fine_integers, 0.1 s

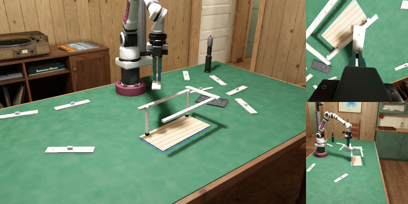R 385 -100 209, -1 0 -100, -61 -79 1, 7. Camera 1231 -710 570, -75 52 -41, 57 82 0
38534,-10000,20851,29652,-10120,-149,686

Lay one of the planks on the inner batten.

41561,-5236,20852,30865,-6192,-25,11
